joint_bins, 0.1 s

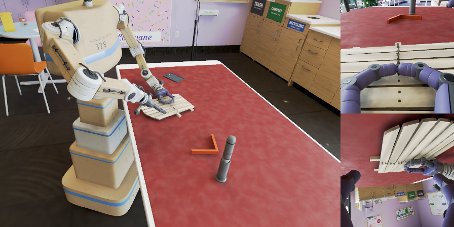R joints 71 40 -107 105 -15 -8 -9, 392 -58 107, 24 72 -65, -87 45 19, 110, tips 0 -64 146, 0 63 147. L joints 13 32 -64 76 17 18 125, 431 115 29, 72 -67 -17, -68 -73 0, 0, tips 0 9 130, 0 -7 131. Torso joints 528. Base. Camera 693 -1058 758, -18 81 -56, 97 25 6

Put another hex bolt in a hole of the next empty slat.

128 128 128 128 128 128 128 222 128 128 128 128 128 128 128 128 128 127 128 129 128 0 128 128 128 128 128 128 128 128 128 128
